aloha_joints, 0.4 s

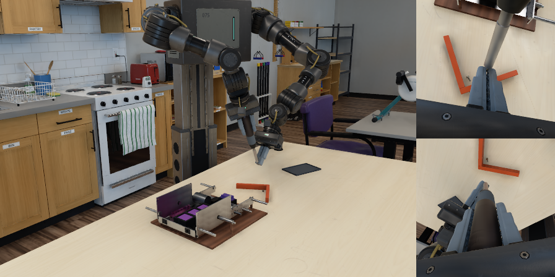R joints 84 25 -109 91 -52 12 -3, 503 -103 260, -15 39 -91, -37 -87 -31, 30. L joints 61 16 -115 86 -13 -18 -108, 475 -29 116, 22 -59 -78, -94 -35 0, 2. Torso joints 931. Base. Camera 1646 -928 602, -84 48 -26, 50 87 -2
[1.067, 0.280, -2.007, 1.499, -0.227, -0.320, -1.880, 0.01, 1.466, 0.445, -1.895, 1.594, -0.906, 0.204, -0.055, 0.27, 0.931, 0.000, 0.000, 0.000]

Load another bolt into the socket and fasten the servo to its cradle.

[1.070, 0.284, -2.006, 1.502, -0.227, -0.317, -1.881, 0.00, 1.423, 0.453, -1.813, 1.579, -0.974, 0.183, 0.331, 0.00, 0.931, 0.000, 0.000, 0.000]
